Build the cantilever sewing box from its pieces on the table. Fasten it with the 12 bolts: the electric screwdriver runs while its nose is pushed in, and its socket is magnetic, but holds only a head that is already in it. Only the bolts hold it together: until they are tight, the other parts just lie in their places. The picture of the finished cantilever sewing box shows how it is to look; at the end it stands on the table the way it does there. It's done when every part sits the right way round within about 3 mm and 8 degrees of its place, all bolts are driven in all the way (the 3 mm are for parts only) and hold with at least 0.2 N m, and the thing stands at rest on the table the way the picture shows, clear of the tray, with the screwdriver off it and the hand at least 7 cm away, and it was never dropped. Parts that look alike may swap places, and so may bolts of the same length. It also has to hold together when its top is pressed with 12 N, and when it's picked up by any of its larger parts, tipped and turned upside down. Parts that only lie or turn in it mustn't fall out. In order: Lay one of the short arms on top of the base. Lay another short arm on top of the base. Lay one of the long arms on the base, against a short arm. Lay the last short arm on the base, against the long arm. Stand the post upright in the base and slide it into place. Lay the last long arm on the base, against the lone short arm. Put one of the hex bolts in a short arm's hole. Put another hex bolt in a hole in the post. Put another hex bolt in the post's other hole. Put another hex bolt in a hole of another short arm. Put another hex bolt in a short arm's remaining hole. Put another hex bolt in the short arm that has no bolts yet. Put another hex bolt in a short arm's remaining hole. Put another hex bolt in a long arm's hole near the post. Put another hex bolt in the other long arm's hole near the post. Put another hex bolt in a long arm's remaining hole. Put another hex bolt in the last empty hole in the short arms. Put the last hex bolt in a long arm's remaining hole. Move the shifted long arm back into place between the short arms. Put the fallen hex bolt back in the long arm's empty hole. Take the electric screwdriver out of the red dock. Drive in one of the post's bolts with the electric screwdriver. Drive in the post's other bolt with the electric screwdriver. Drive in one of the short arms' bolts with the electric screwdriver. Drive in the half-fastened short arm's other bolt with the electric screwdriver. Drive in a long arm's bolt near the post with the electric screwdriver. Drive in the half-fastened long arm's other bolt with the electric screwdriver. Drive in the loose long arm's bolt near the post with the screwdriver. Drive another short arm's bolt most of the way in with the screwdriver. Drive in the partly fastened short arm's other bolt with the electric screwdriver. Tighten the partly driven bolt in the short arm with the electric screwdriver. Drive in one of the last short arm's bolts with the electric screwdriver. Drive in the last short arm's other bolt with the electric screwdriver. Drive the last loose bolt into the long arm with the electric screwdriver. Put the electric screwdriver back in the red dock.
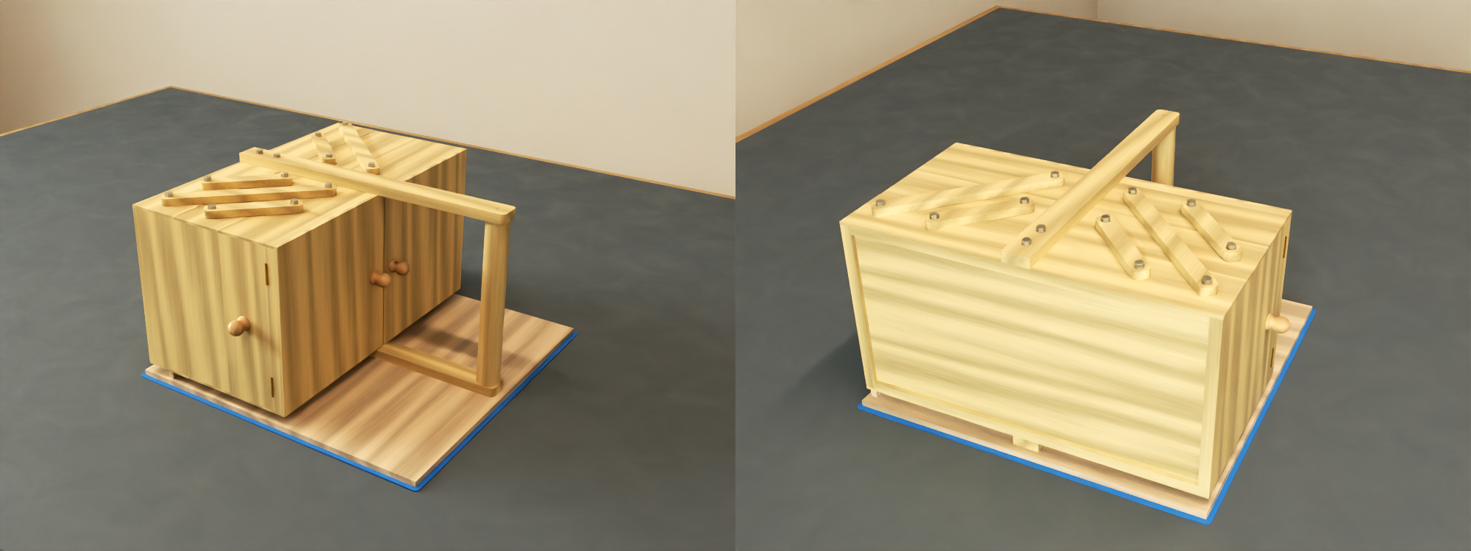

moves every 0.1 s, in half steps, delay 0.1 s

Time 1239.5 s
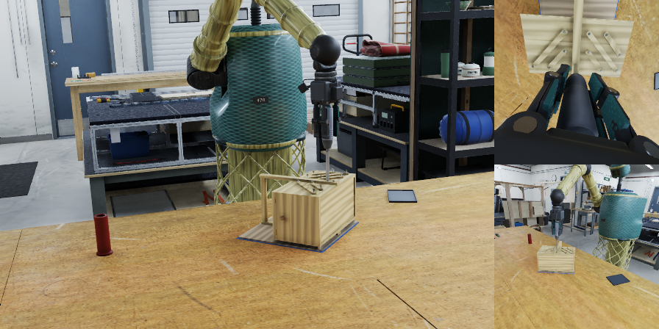C513 R556576681500600500571500571033e497459767

hold
hold
hold
hold
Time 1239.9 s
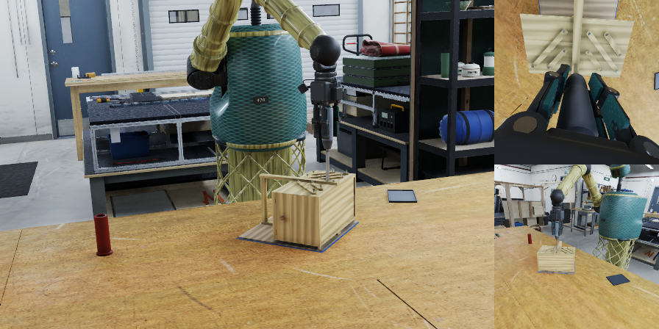C513 R556576681500600500571500571033e497459767

hold
hold
R502510500
hold
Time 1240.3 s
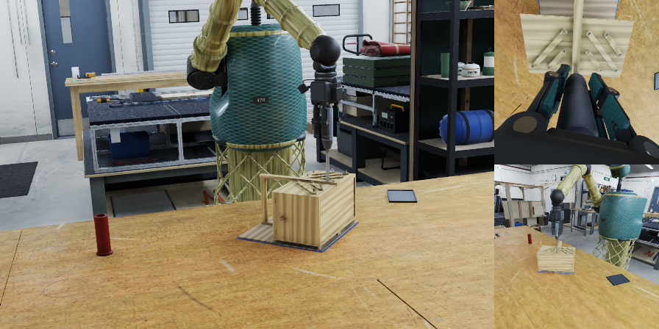C513 R556576681500600500571500571033e497459767

R500508500
hold
hold
hold
